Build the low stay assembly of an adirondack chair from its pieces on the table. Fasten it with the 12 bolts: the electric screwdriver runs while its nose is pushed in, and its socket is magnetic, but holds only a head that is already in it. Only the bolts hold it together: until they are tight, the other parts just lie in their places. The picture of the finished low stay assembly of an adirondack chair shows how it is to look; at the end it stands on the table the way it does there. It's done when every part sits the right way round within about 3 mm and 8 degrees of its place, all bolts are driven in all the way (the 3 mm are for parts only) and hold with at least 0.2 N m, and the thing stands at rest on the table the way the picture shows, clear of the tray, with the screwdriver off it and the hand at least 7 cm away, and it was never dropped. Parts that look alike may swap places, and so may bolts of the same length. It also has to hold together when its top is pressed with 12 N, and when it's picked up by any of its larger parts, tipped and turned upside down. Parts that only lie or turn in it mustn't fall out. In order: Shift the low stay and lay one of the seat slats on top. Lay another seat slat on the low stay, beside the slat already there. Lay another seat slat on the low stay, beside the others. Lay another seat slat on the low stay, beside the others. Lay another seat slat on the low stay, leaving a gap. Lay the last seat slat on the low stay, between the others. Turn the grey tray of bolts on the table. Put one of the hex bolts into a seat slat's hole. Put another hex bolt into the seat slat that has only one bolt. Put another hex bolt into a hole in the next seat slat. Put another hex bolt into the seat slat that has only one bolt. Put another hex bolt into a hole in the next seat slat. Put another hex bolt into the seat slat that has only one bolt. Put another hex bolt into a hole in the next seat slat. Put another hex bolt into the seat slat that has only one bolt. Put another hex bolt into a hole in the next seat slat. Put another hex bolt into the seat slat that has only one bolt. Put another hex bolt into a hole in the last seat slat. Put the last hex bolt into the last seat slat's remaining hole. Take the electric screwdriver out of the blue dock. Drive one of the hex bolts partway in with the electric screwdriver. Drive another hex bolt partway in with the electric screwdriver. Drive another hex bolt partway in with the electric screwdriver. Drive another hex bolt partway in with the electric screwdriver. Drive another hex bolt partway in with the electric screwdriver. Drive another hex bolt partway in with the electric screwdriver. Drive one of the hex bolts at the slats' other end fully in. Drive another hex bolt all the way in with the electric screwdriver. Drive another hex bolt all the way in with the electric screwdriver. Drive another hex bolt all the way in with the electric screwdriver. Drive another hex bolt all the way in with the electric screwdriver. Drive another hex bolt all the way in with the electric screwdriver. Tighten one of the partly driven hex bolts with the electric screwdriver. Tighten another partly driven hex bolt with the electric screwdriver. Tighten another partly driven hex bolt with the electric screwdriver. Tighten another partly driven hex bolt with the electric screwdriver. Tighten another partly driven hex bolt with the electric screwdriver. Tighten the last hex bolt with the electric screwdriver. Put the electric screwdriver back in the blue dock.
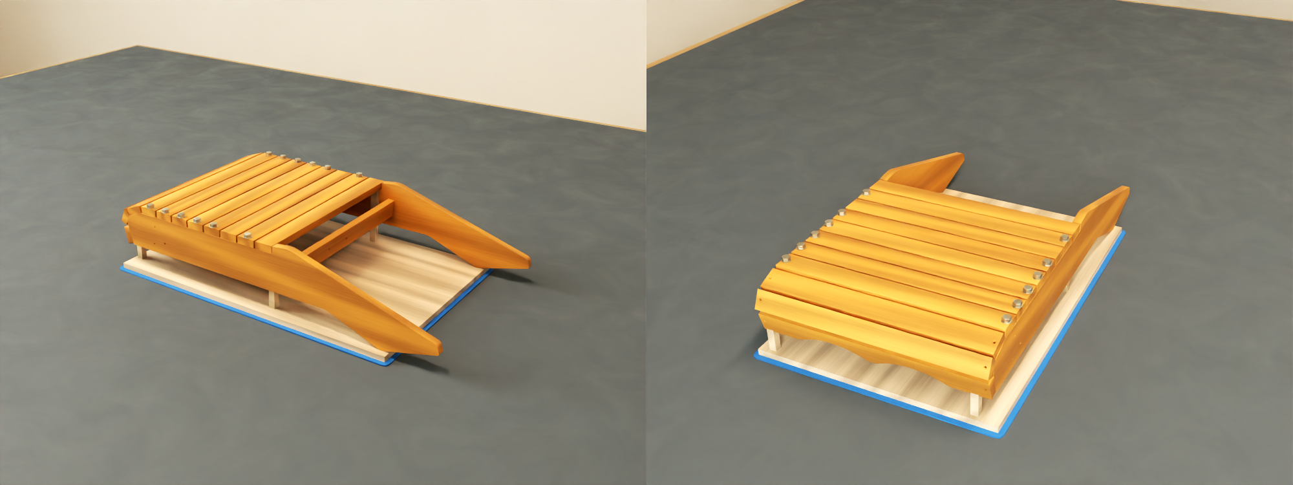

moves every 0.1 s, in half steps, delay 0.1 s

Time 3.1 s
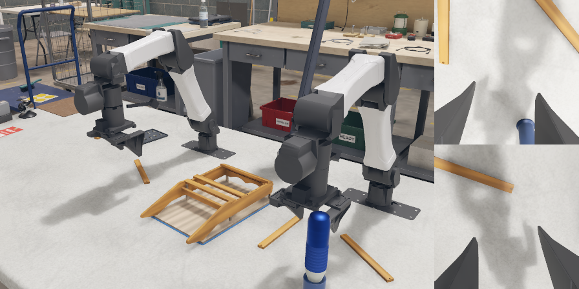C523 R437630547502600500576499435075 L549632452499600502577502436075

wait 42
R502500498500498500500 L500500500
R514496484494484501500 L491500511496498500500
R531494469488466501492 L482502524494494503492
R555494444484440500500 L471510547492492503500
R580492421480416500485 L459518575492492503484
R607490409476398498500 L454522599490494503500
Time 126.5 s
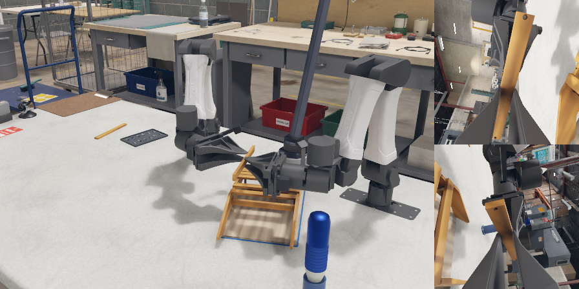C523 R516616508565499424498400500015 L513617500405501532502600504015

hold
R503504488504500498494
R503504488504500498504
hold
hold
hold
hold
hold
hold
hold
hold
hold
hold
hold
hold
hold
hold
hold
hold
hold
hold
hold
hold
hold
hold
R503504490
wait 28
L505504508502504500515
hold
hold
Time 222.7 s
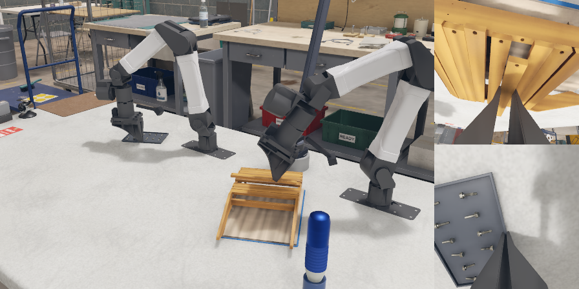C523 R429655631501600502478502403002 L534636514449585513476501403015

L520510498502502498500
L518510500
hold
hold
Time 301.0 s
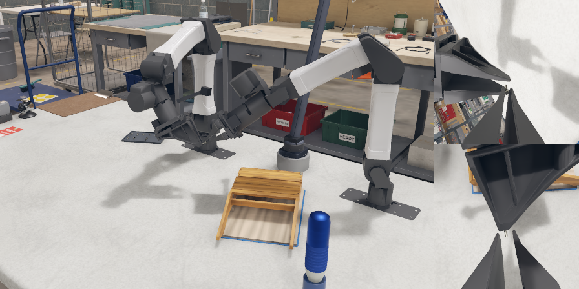C523 R487623541546583467483472405016 L488620541418557497555578470006

hold
R507482505498500496500
R499470508496498498500
R485466514498500500500
R464468518502502504500
R434476519505510508500 L496486502502500502500
R404492520507522513503 L510482503504500496500
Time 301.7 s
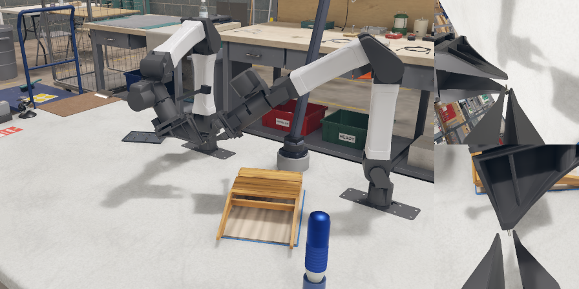C523 R485620542546583468482473405016 L488620541418557497555578470006

R394512525514530515500 L526492501507496485500
R396530527515532513495 L538510496511494469500
R406536526517532512500 L548520493513490454500
R412538525515530511500 L553524491518486444500
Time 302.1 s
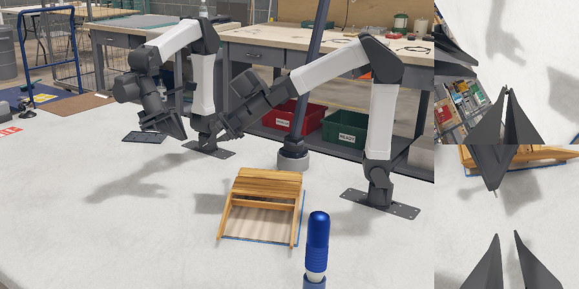C523 R471620545537586464470475408014 L491622541422562496560574471006

R403542532515536513500 L555528488520482438500
R382546544518544514500 L557538484521480431500
R366552564520552514500 L563550484521478428500
R359558581524558514500 L569550483521476426500
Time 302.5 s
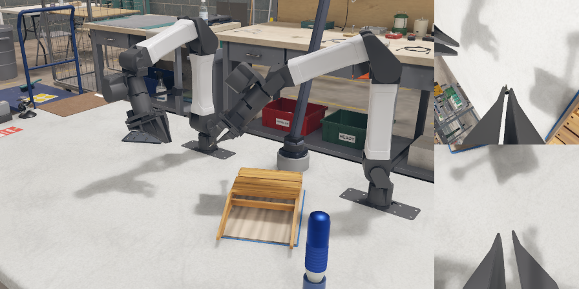C523 R461623549528589464459477412014 L494621540434575497574564479006

R365562596525558511503 L571542485519474428500
R376564609527558509500 L571532487519472432500
R386564620527558507495 L569526489517470434500
R397562629527558505500 L571524489518468436500
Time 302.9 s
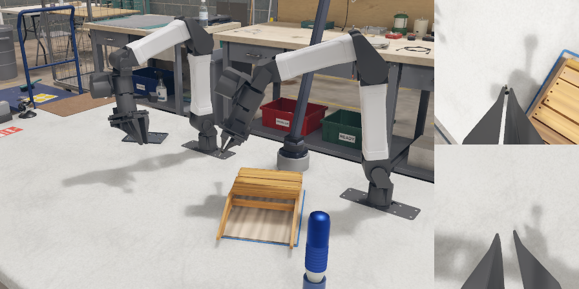C523 R442629560513593465437481425017 L501626537458591498591541490006

R408560638526558503500 L567524489516468438500
R416558645526558503500 L559524490514470442500
R427558650526558501500 L543522492511474453500
R439558653528558501500 L523522494511478467500
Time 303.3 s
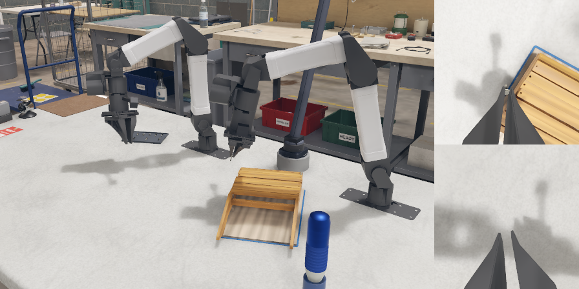C523 R427635579502596473419485443012 L508629535482598499598518504006

R454558656528558499500 L514524495508484477500
R466556660528556497503 L512528497504488483500
R478554663526556495500 L510520503503494492500
R487554666526556495494 L509506513502498500500
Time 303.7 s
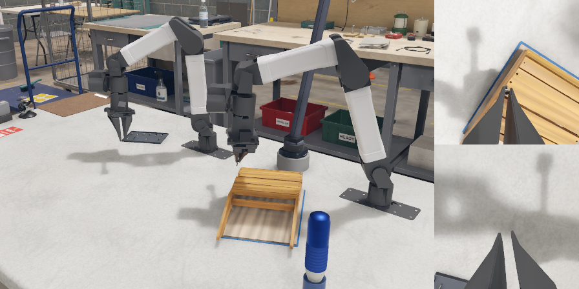C523 R420641600494599484407489466015 L511633534495600501599504511006

R501552665523556494500 L510502519502498504500
R514552659523556492500 L512502523502500504500
R525548646521552492500 L510498521
R531544628517546490500 L506492519
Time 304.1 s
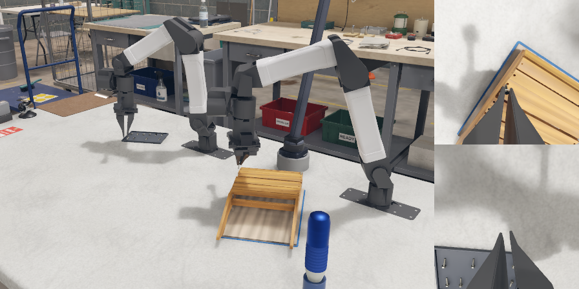C523 R418646623493600495401492491009 L512635535497600501599503512006

R530540597513538491500 L503490514
R523532568507526493500
R507526546
R492518535504504502500
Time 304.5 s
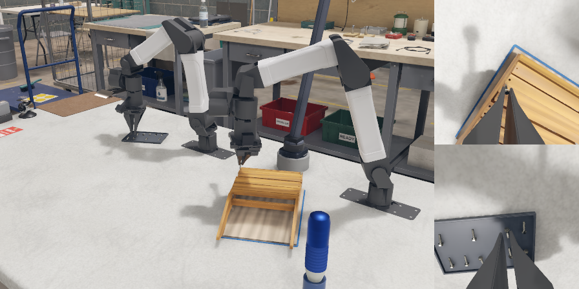C523 R422650639495600503401495510009 L513635536497600501599503511006

R483516530
R483512526
R482508524502498504500
hold
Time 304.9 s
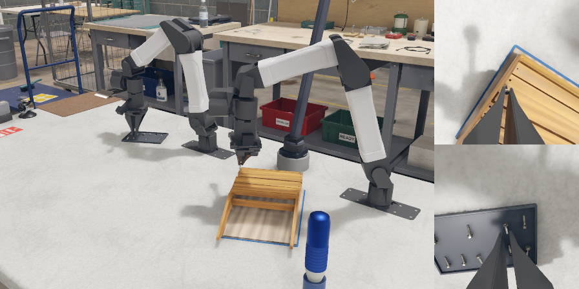C523 R422652641496600503401496513009 L513635536496600501599504511006

hold
L503488508
hold
hold
hold
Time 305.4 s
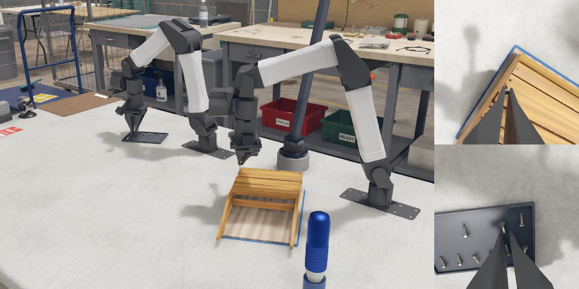C523 R421652642496600503401495512009 L513635537496600501599504511006

hold
hold
hold
R489500513
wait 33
R491500513502500502500 L503490510502502504500
R495500509500506502500 L505492514500508502500
R501502506500510500500 L506494518500516502500
R504512504498510496500
R508522501495510492500 L505496514500514500500
R508528501495510490500 L505506510500510498500
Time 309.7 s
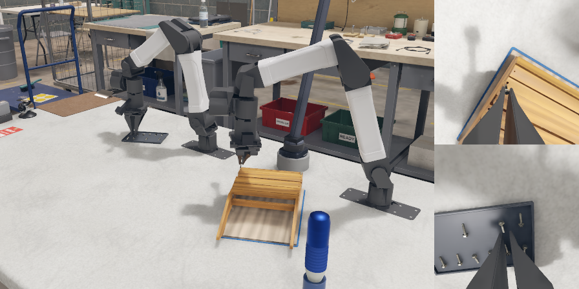C523 R421652642496600503401495514009 L514635538496600501600504508006

R510530501493508491500 L505516508499508494500
R510526501495506490500 L503520508
R508518503 L503524506499506492500
R506516503
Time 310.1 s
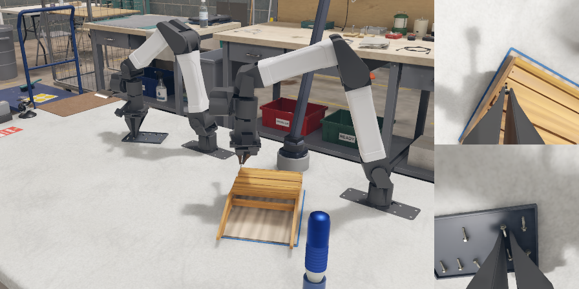C523 R422654642498600502401498515009 L514636538497600501600503506006

hold
hold
hold
hold
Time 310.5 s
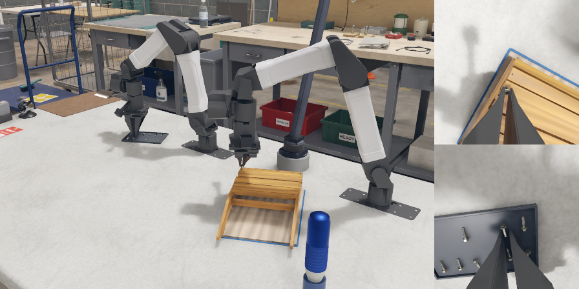C523 R422654642498600502401498515009 L514637538498600501600501505006

hold
hold
hold
hold
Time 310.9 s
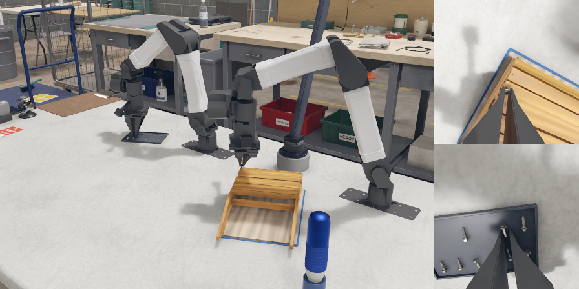C523 R422654642498600502401498515009 L514637538498600501600501505006

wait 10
L500506502500500498500
L495502494500494500500
L495498492500490500500
L496496500
L497498508
L499498510
L499504508
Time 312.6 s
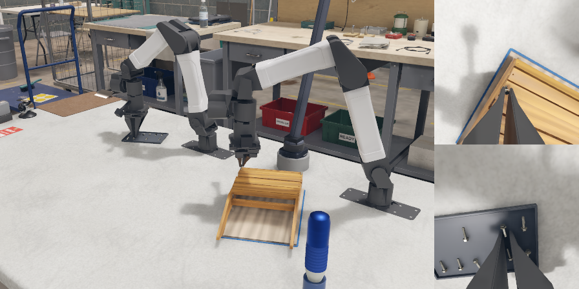C523 R422654642498600502401498515009 L514637538498600501600502508006

L501516506499498494500
L505526506499500492500
L505530506497500490500
L506532499
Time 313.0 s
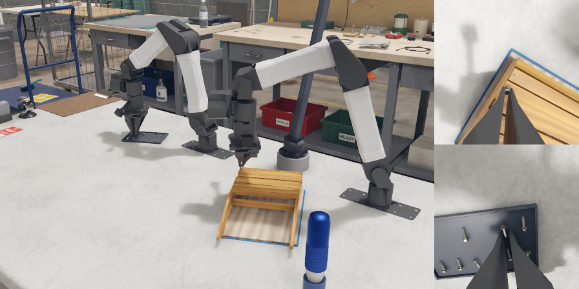C523 R422654642498600502401498515009 L514637538499600501600501509006

L505526489495502490500
L506524481
L506524477
L508524477493504491500
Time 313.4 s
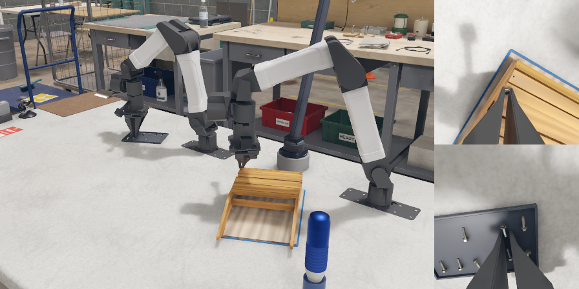C523 R422654642498600502401498515009 L514638538500600500600500509006

L508524477
L508524475491502491500
L507524473
L506522477
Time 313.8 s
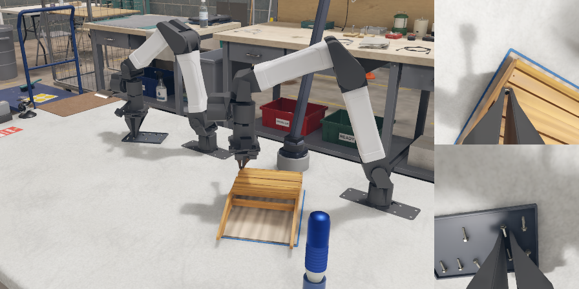C523 R422654642498600502401498515009 L514639537500600500600500508006

L506516495495500494500
L505512506497500494500
L503512508
hold
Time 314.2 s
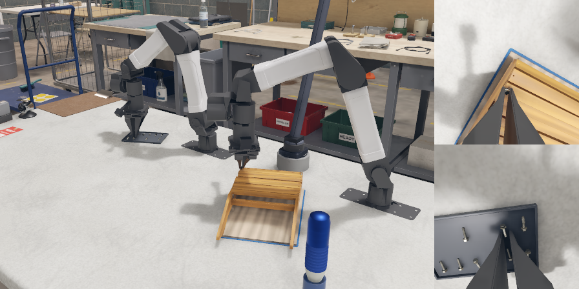C523 R422654642498600501401498515009 L514639537500600500600500508006

L502512504497498494500
hold
hold
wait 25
R506516503497504494491 L502512502498500496514
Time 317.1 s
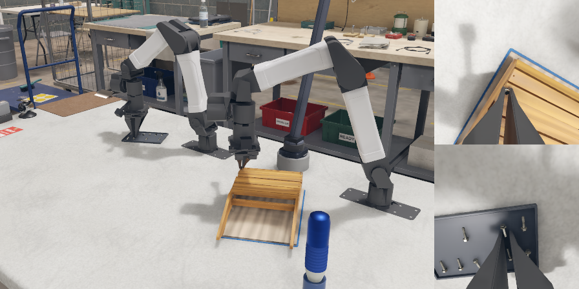C523 R422654642498600501401498515009 L514638538500600500600500508006

L500506502500500498510
L498498502500500500500
L498496502500500502500
hold
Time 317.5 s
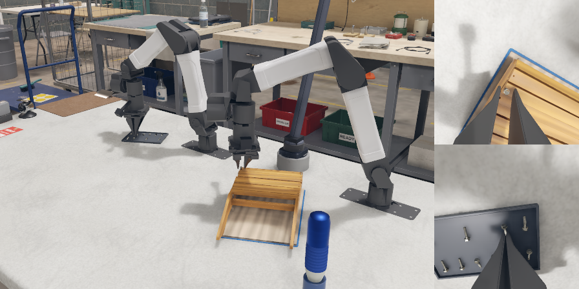C523 R422654642499600501401499515001 L514639538500600500600500508016

hold
R502512504
R500492502500504500500
R496466496500502504500 L498494502
R490450477499494506500 L498482502501500506500
R481436452493486509500 L498468502501500510500
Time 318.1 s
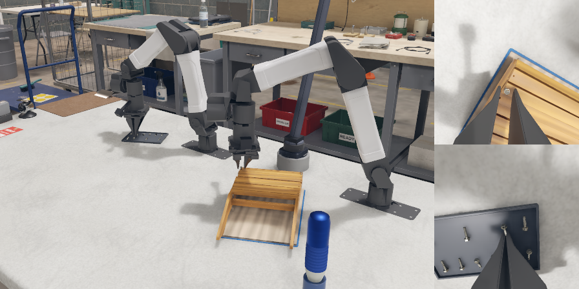C523 R422654642499600501401499515001 L514638538500600501600500508016

R470426419489474513500 L496464502
R460426383486462516500 L496460502501500512500
R465436353482452516500 L494456503501502512500
R475444336477446512500 L490452505499504514500
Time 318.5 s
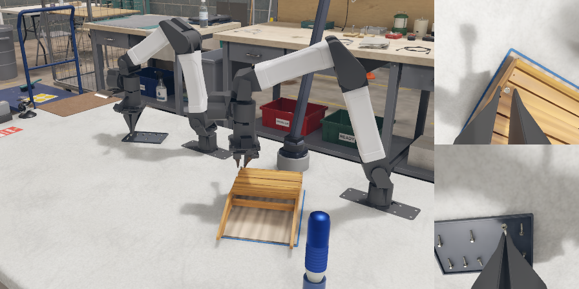C523 R420648635496600499400497507001 L514637538499600501600501508016

R489448330475446511500 L476446504498508522500
R501448333475446511500 L458438506495514535500
R511448336475446511500 L448442505493520545500
R524448339475444509500 L442450506489526553500
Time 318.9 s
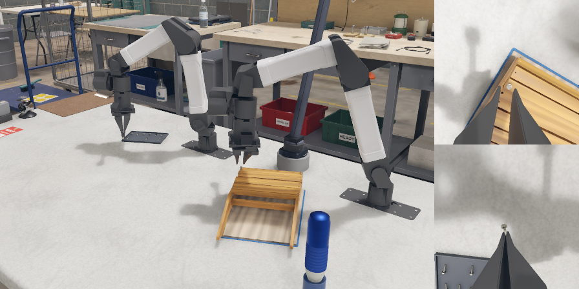C523 R417644612495599488402493482001 L513634538495600501600505507016

R538450339475444507500 L435454509486528562500
R552454340472444503500 L435460511484528564500
R571458344472444501500 L439462512482528564500
R585460351472444499500 L435456513483526568500
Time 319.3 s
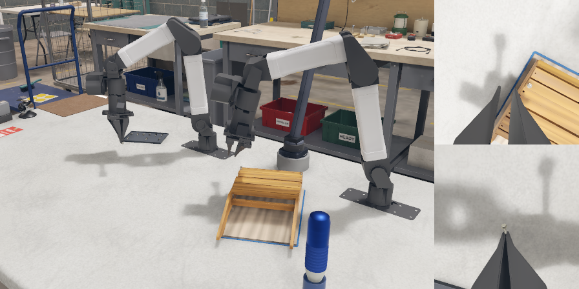C523 R421640590499598478410489458001 L506629539474597499596526497016

R600458357474444497500 L435446511483524570500
R613460366473444493500 L437440510483522572500
R626460379475444489500 L439436508481520572500
R637460389476444486500 L443436510481518570500
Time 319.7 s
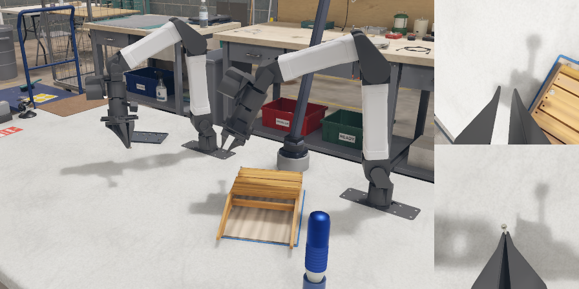C523 R432636569506595469425484436001 L501626541451587498586549485016

R645458403476446486500 L453440509481516568500
R650456414476444486500 L462442506482512564500
R653454428476444484500 L474450505484510558500
R655456440478444482500 L484458502487508548500
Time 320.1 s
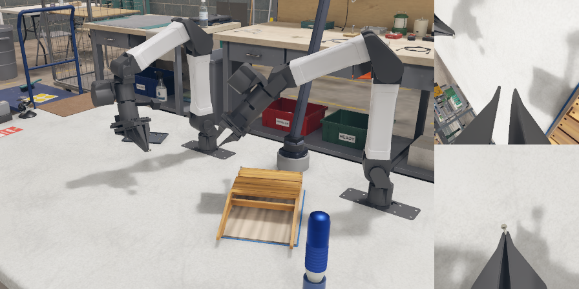C523 R449631553519591464444480420001 L496621542430571497569568475016

R660458454480444482500 L492470503
R661458465482446482500 L500482502492504521500
R653460478484450482500 L504488502495502513500
R634464488486456483500 L504490500
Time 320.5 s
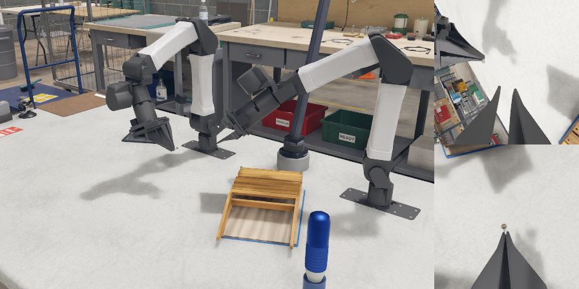C523 R472626543536586464469475408001 L495619542419559497557577470016

R598474498491468487500
R567484505493478491500 L504490500
R541488508
hold
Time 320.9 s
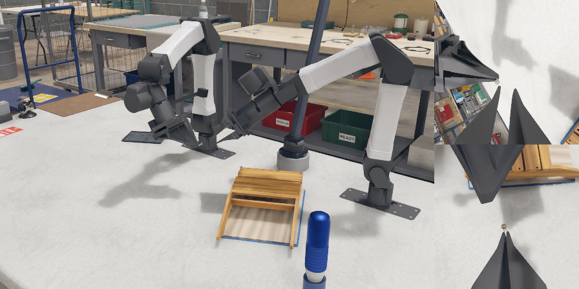C523 R486623541545583467482472406001 L495619542419558497556577470016

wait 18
L498490500
L480490500499502506500
L464488498501504506500
L455488497
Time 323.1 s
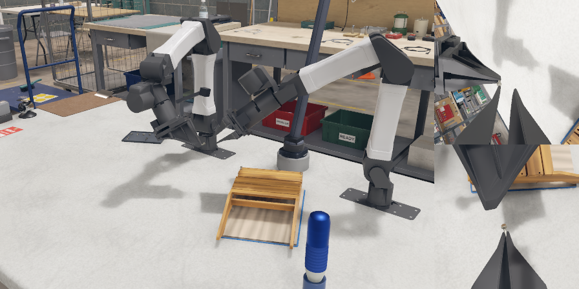C523 R486623541546583467483472406001 L495619542419558497556577470016

L451490497
L453488495
L461488494
L465488495
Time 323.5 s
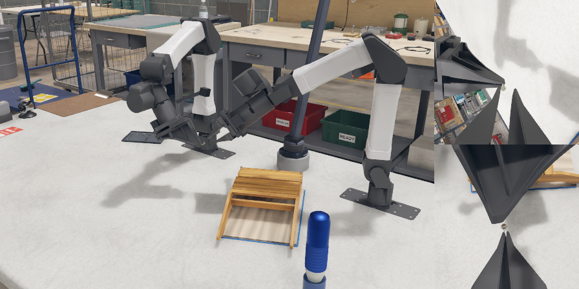C523 R486623541546583467483472406001 L490620541419558497556577469016

L468488497
L470490497501502506500
L474490497
L476488496
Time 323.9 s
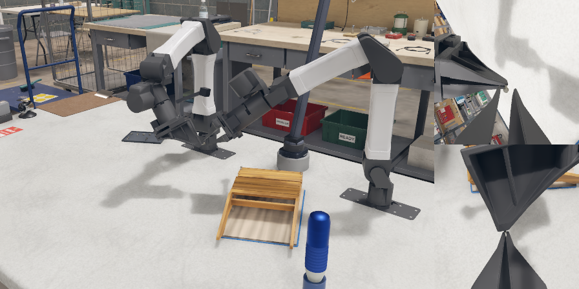C523 R486623541546583467483472406001 L488620541419558497556577469016

hold
hold
hold
hold
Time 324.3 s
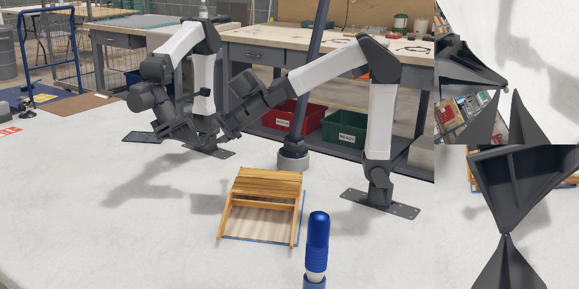C523 R486623541546583467483472406001 L487621540418558497556577469016

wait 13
L484486500501502506490
hold
hold
hold
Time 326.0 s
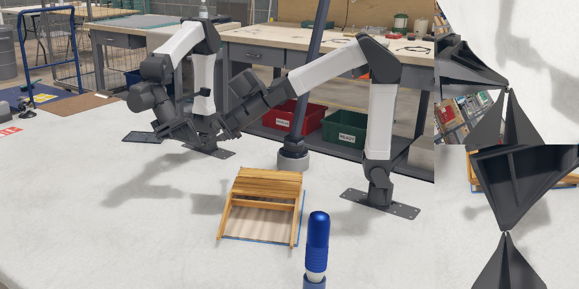C523 R486623541546583467483472406001 L487620540418558497556577469006

hold
L484486502501502506497
hold
L484486500501502506505
hold
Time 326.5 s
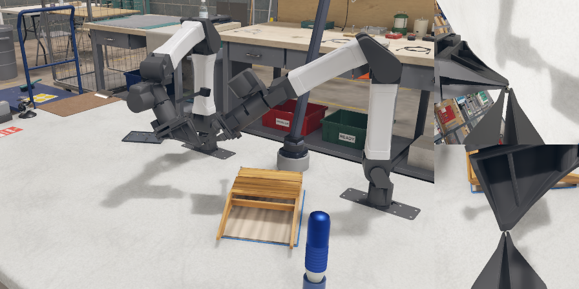C523 R486623541546583467483472406001 L487620540418558497556577469006

hold
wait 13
R515494507498496496515
hold
hold
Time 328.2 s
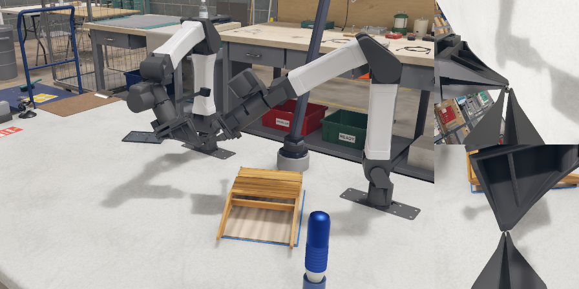C523 R486623541546583467483472406008 L487620540418558497555577468006

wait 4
R509484507
R499470508496498498500
R485462514496498500500
R466462520500502504500
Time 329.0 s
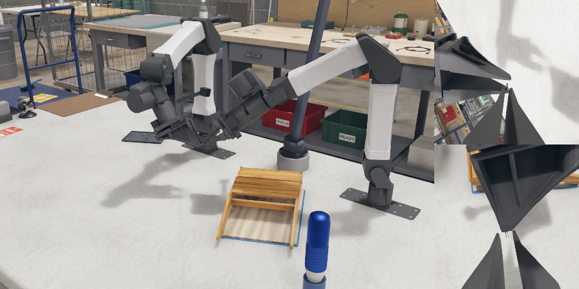C523 R486623542546583468483473405016 L487620540418557497555577469006

R438470520501510510500 L502496498500502500500
R408488523505518512503 L527508493495502490500
R383516534512528515503 L549508487492506483500
R364540544516538518495 L566500477487510473500
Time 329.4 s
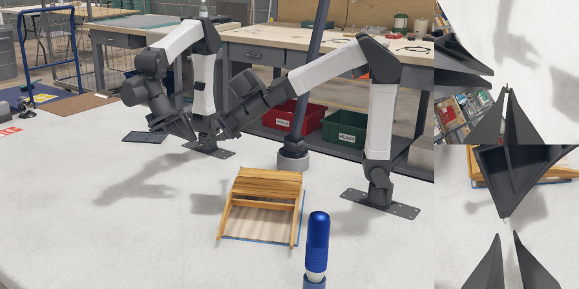C523 R480619543543583465479472406019 L487620540418557497555577468006

R353554557518544518500 L589496469484514463500
R350556570520546520500 L608498459481518454500
R355556581520546520500 L622500453481520448500
R367558592522546518500 L634506452482524442500
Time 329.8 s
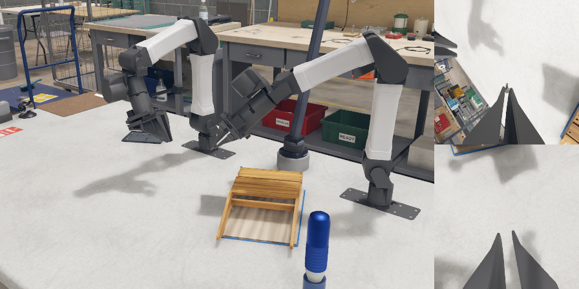C523 R458623551527588462458476413014 L497622536428569496565565461006

R380560601522546514500 L646512453484526439500
R389562610523546512503 L652516456486526437500
R396560621523548512500 L657512460490526439500
R403556631525548510495 L659506464494526440500
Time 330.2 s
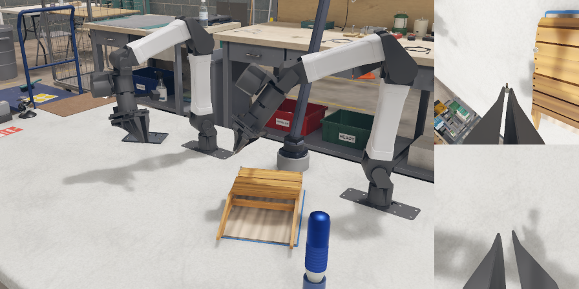C523 R443628562514592464441478422017 L511624530444583495574547452006

R412554638525548510500 L664506467498526440500
R424554642525546508500 L672514470502526439500
R437554647526546503500 L669518479506524441500
R451554652526546501500 L658522488508522445500
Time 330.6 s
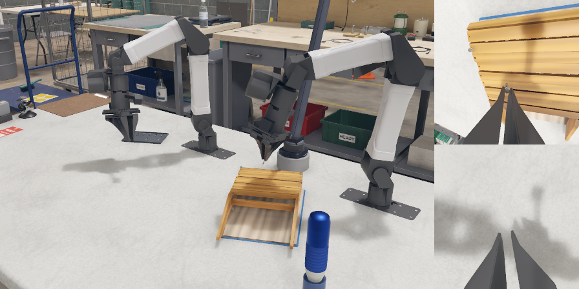C523 R429634580501595470423482439012 L530627524468594496579525444006

R462552657526546499500 L636528494509518453500
R474550659526546499503 L602528500
R488550662526546497500 L562522502
R503548663526546495494 L528516501505504493500
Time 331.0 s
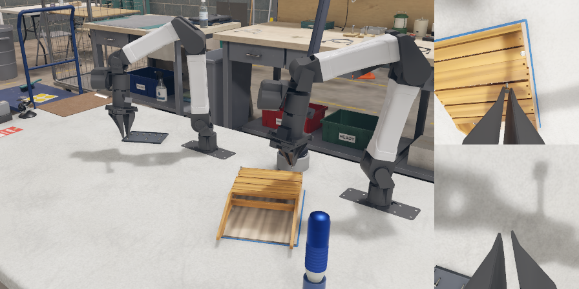C523 R422639601494598481410486458015 L548631521489599499578508438006

R516550661523546494500 L511514505
R528550660523546492500 L505516512502498504500
R542550655523546490500 L505516514500498504500
R551550648521546490500 L505514514
